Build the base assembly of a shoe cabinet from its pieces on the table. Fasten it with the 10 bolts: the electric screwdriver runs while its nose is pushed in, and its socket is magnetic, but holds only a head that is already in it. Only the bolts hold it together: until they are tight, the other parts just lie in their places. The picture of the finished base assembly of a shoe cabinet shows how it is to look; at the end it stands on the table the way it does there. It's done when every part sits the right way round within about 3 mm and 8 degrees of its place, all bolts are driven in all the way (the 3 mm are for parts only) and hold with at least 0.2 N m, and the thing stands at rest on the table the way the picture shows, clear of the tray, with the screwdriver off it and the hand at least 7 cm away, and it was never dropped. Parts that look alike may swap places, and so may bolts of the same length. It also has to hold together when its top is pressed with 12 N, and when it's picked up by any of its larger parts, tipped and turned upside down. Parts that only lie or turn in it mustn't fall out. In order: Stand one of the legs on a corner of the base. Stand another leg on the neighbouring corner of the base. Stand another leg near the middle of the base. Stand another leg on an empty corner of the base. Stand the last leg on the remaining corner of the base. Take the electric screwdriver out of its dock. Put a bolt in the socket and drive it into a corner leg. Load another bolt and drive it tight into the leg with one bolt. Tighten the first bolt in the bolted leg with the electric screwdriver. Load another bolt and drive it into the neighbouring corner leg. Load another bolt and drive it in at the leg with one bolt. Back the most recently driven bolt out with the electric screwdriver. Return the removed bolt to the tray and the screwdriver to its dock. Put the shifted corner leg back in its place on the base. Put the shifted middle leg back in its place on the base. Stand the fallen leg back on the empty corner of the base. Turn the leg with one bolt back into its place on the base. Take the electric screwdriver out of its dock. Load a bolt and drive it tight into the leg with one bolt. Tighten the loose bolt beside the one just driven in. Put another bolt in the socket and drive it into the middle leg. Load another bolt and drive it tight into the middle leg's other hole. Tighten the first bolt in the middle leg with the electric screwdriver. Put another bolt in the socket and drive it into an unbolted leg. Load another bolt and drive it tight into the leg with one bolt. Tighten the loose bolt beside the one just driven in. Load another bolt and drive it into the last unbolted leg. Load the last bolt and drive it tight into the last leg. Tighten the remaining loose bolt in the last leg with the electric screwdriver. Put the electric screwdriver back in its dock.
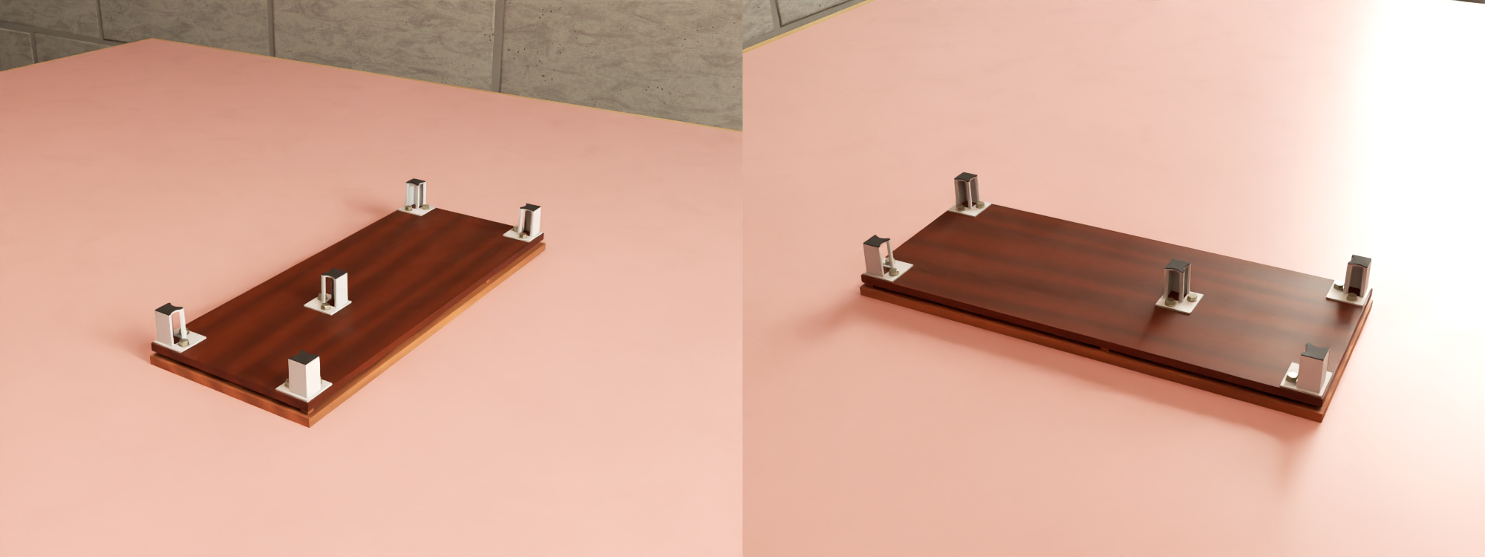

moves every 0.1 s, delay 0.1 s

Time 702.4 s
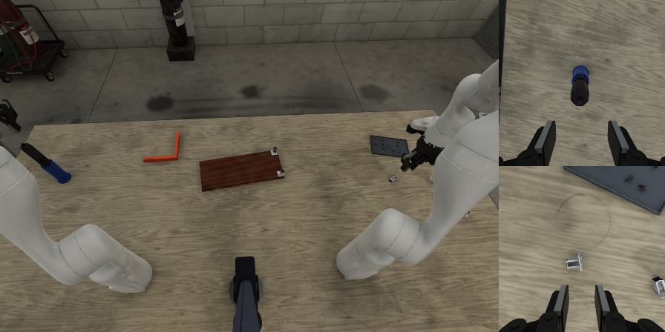C557 R636674365499600499597501524026e605532328 L324629369501600500596499528051e381532318

R499503500500509500500
R498506500500515500500
R498507500500521500500
R497508499500525500500
R497509499500528500500
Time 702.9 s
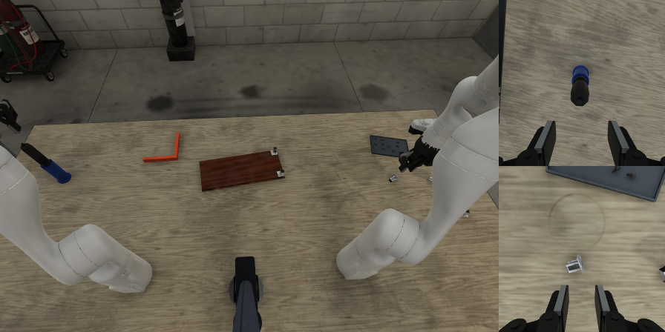C557 R636677365499600499600501503026e604533331 L324629369501600500596499528051e381532318

R496510500500530500500
R496510500500531499500
R496510500500531499500
R496510500500531500500
R497511500500532500500
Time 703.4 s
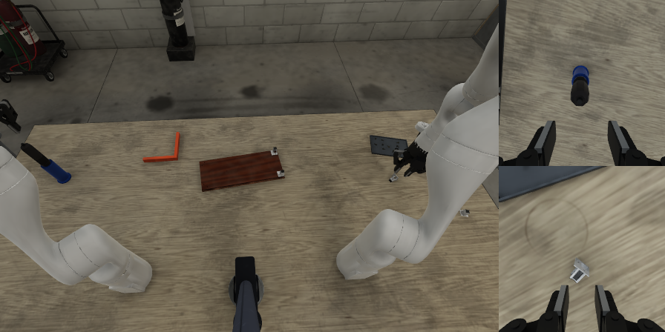C557 R634682365499600500586501449026e601535337 L324629369501600500596499528051e381532318

R497510500500531500500
R497509500500528500500
R498507500500523500500
R498505500500516500500
R499503500500510500500
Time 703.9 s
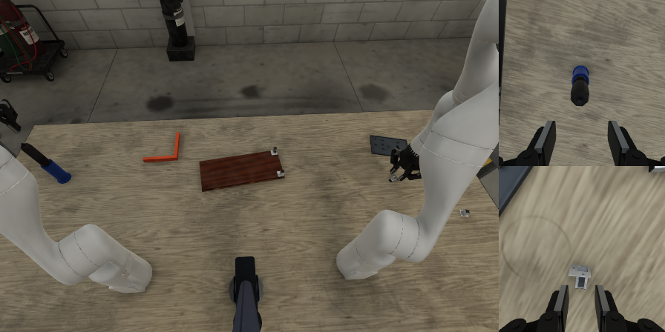C557 R632687365499600500548501412026e599538344 L324629369501600500596499528051e381532318

hold
hold
hold
hold
hold
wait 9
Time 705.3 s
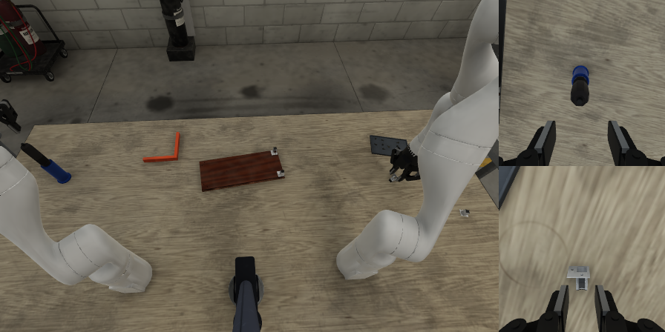C557 R632688365499600500540501409026e598539345 L324629369501600500596499528051e381532318

R500501500
R500502500
R499504500
R499507501
R500510501
R500511500
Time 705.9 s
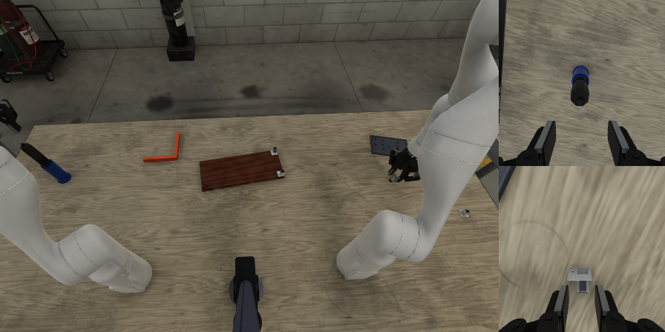C557 R632690365499600500540501409026e599540347 L324629369501600500596499528051e381532318

R500510500
R500508500
R500504500
R500502499
hold
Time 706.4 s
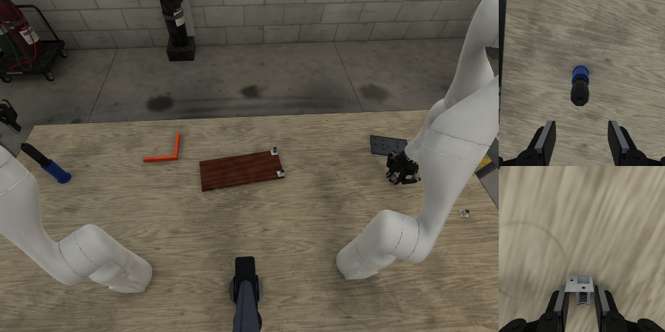C557 R632694365499600500540501409026e602543349 L324629369501600500596499528051e381532318

hold
R500500500500500499474
hold
R500500501500500500500
hold
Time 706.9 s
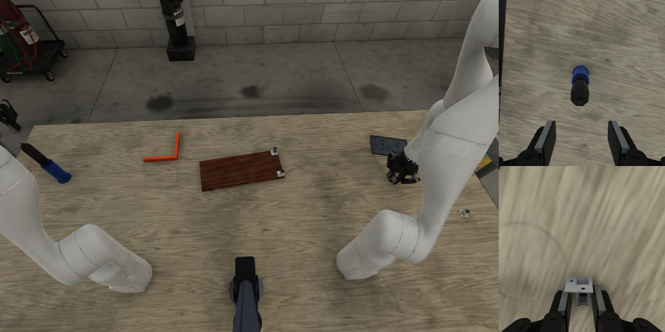C557 R632694365500600500540501409012e602543350 L324629369501600500596499528051e381532318

R500500500
hold
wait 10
R500497500
R500494500
R498490501500501500500
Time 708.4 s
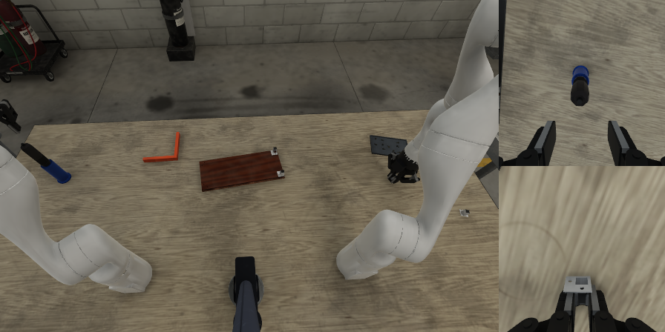C557 R632693365499600501540501408012e602542349 L324629369501600500596499528051e381532318

R493488502500502500500
R483487504500504500500
R473488506499506500500
R461492510499509500500
R453497512500512500500
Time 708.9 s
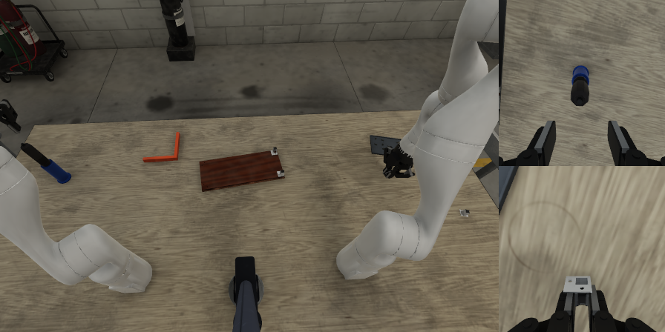C557 R623687367499600501533501406012e593538346 L324629369501600500596499528051e381532318

R448499512500513500500
R446498511500513500500
R446499511500512500500
R447500511500512500500
R449500512500512500500
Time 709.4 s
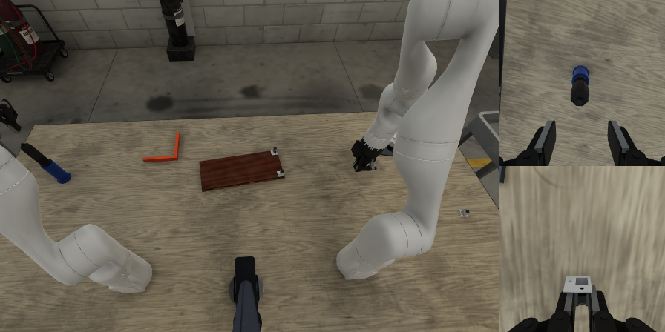C557 R593686374500600501508501400012e567537346 L324629369501600500596499528051e381532318

R451501512500512500500
R458505510499510500500
R467509508500508501500
R479512506500505501500
R488512503500503501500
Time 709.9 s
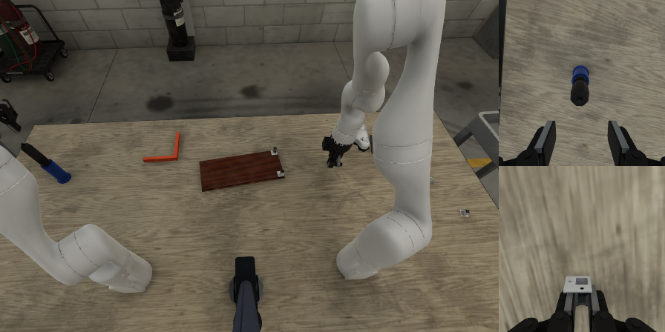C557 R573689379500600501491500400012e551541347 L324629369501600500596499528051e381532318

R495510501
R499506501
R501504500
hold
R500500500
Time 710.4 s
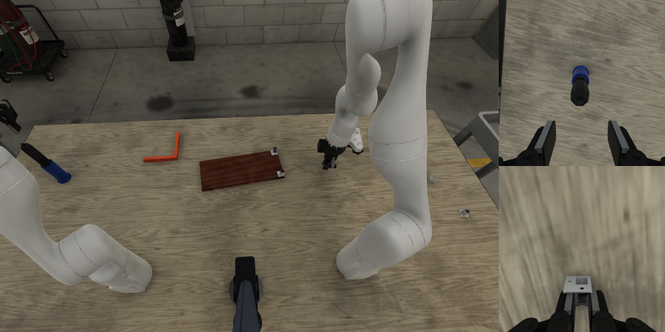C557 R572693379499600500490500401012e551543349 L324629369501600500596499528051e381532318

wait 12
R501501500
R501503500
R500504500
R499504500
R500504500
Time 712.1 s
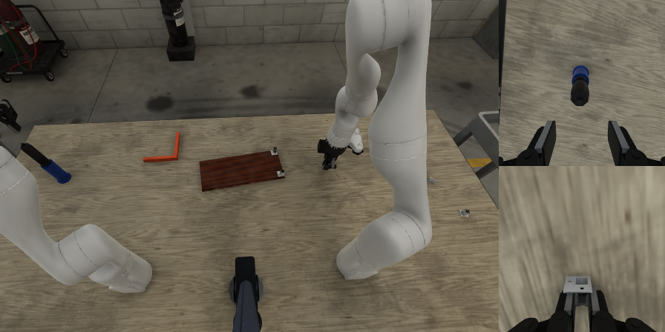C557 R572694379499600500490500401012e551544351 L324629369501600500596499528051e381532318

R500500500
hold
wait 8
R500500500500500500514
R501500500500500500513
hold
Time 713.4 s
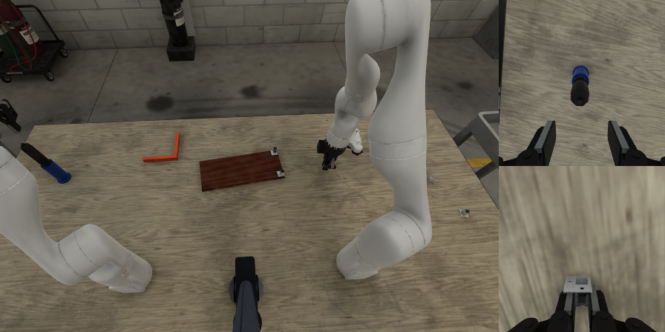C557 R572694380499600500490500401014e551544351 L324629369501600500596499528051e381532318

hold
R500499500
R500497500
R499493500
R499488500
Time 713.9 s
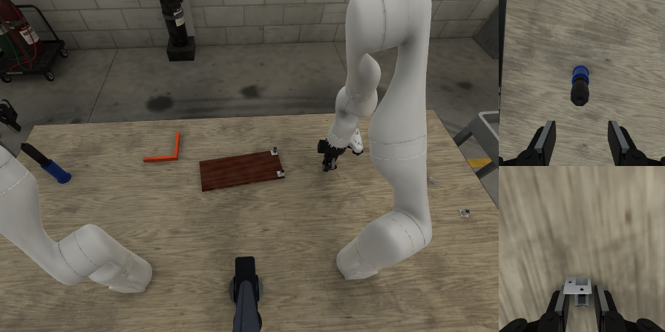C557 R572693379499600500490500401025e551544350 L324629369501600500596499528051e381532318

R499483500500500499504
R498477501
R496473502500500500500
R497472503
R497476502500500500497
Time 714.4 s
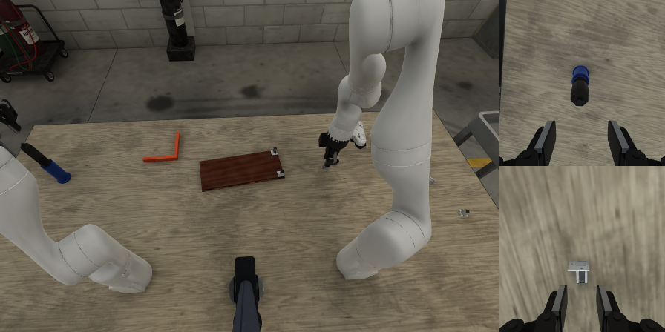C557 R571683380499600501490501401029e549538341 L324629369501600500596499528051e381532318

R498482501
R498489501
R500495501
hold
hold
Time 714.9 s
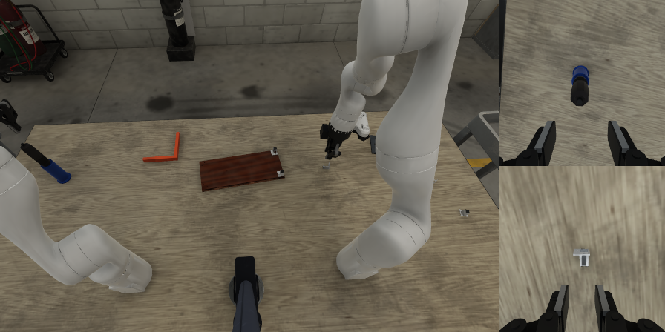C557 R570675380499600501490501401026e549535334 L324629369501600500596499528051e381532318

R500500500
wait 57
R500501500500500499500
R499501500499500497500
R499503500499500495500
R499506500499500491500
